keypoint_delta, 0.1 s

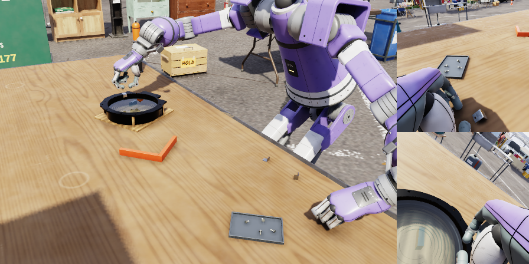R -255 450 1225, -5 100 -2, -87 -5 -49, 5, tips 17 33 106, 18 62 108, 7 43 74, -10 40 66. L 304 524 625, -18 88 44, 95 3 32, 11, tips 18 -29 107, 18 -65 107, 6 -43 74, -10 -40 66. Base. Camera 531, 1 45 89, 100 -2 0

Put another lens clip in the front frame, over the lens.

R500500500t500500500i500500500m500500500r500500500 L495504517504500502496500499t500500500i500500500m500500500r500500500 B500500500
